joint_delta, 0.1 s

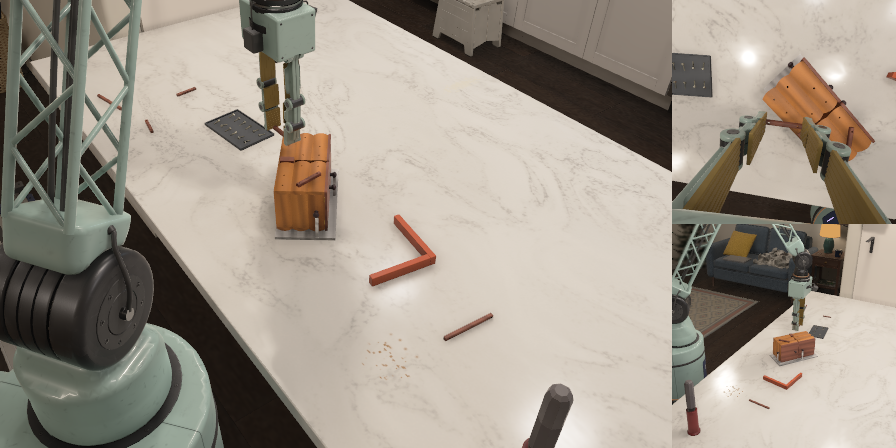R joints 5 23 123 2 34 -150, 623 -44 159, 1 2 -100, -60 -80 -2, 54. Torso joints 11. Base. Camera -384 -426 822, 73 20 -65, 26 -97 0

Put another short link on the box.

R514509505482488456495 B500500500
